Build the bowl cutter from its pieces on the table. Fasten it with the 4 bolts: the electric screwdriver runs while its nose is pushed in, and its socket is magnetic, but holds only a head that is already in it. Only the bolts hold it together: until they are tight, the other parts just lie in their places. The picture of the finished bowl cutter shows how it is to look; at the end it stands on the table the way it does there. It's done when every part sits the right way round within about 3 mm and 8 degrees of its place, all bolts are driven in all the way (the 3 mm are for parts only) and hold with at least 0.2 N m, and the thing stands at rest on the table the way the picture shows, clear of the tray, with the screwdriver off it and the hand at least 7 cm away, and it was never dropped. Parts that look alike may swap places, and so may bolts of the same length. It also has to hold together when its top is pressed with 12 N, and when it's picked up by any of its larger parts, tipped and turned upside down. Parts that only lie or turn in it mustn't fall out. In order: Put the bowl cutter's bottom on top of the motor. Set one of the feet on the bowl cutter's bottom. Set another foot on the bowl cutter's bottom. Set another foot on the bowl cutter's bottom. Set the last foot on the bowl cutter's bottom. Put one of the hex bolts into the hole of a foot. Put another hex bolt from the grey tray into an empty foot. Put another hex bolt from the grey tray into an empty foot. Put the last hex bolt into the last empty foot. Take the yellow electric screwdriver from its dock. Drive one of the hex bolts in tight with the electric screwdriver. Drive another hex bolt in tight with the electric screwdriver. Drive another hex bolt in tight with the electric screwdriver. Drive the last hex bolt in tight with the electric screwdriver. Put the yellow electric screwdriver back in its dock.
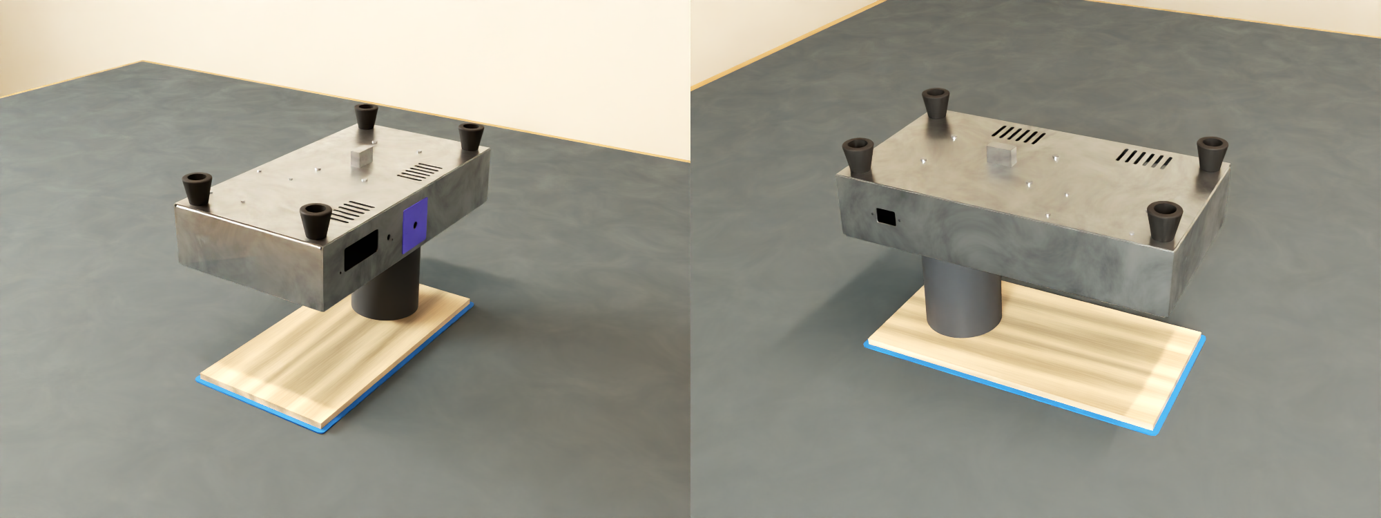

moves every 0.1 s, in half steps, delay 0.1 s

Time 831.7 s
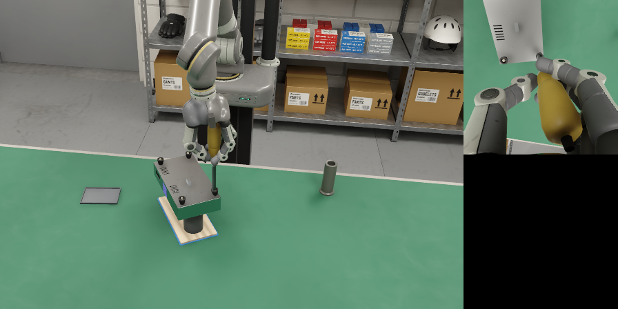C535 R494688518511599507595488529021t500485676i530501672m500530680r470501673e490598610

R504498500
R506498499
R507498497
R506498499
R503498499
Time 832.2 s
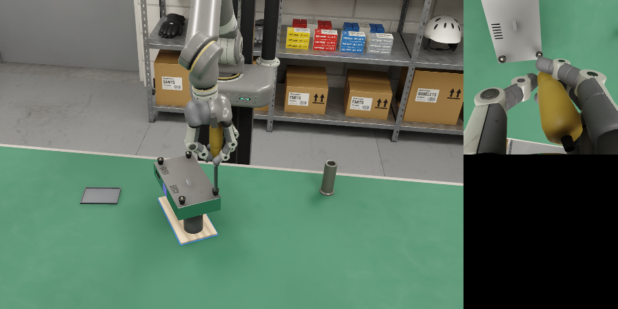C535 R495688518511599507595488529021t500485676i530501672m500530680r470501673e491598610

R503498499
hold
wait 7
Rm500466486
hold
hold
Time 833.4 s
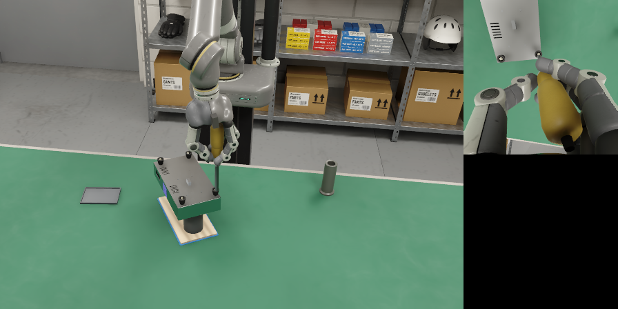C535 R495688518511599507595488529021t500485676i530501672m500530680r470501673e491598610

hold
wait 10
R499494502
R500488500
R501476498
R503464495499500502500
